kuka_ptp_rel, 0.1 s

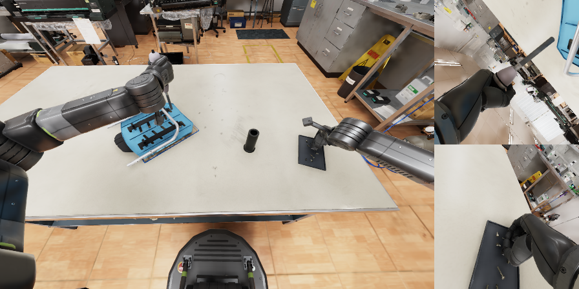R joints 71 71 -75 111 39 -72 82, 515 -396 759, 3 0 -100, 84 -54 3, 0, tips 18 40 106, 19 53 108, 7 43 74, -10 40 66, -22 39 59. L joints 91 44 -81 109 6 -73 -11, 664 238 998, 70 71 -8, -70 71 13, 0, tips 36 -62 104, 20 -35 72, 5 -34 71, -9 -29 67, -21 -28 66. Torso joints 181. Base. Camera 156 0 1253, 59 1 -81, 1 -100 0

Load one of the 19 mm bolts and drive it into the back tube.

R: PTP_REL {A1 0.15, A2 0.11, A3 0.18, A4 0.13, A5 0.25, A6 -0.20, A7 -0.20}
R: SET_thumb({thumb_x 0.4, thumb_y 1.1, thumb_z -0.8})
